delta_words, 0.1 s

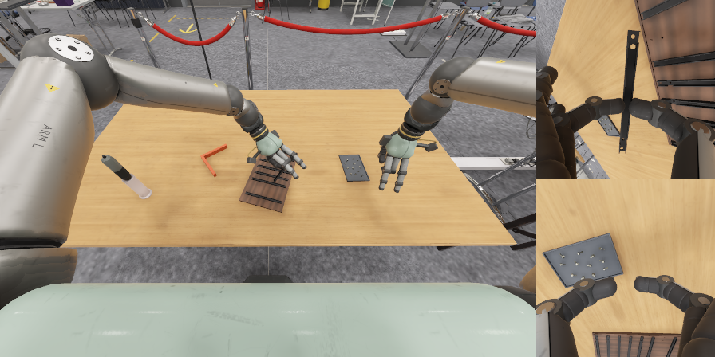R 403 502 403, 0 100 0, -17 0 -99, 16, tips 0 -18 129, 23 103 129, 0 16 130, -23 102 129. L 58 519 406, 54 79 -30, -57 60 56, 3, tips 0 13 129, 23 -78 145, 0 -8 130, -23 -78 145. Base. Head 0 55. Camera 635, 0 82 57, 100 0 0

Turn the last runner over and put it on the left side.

R right 0 open 1t500500501i500500500m500500501r500500500 L left 9 down 5 near 3 tipaway 5 cw 7 tipleft 2 close 3t500495496i500499500m500508495r500499500 B500500500
